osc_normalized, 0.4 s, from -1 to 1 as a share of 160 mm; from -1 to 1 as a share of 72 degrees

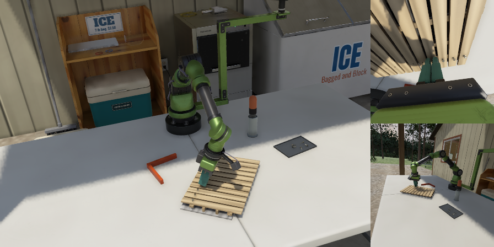R 493 -62 813, -19 -24 -95, 80 -60 0, 6. Camera 1477 -346 1622, -85 20 -49, 27 96 -8

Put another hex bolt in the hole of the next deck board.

[0.000, -0.003, -0.026, 0.000, 0.000, 0.000, 1.00]
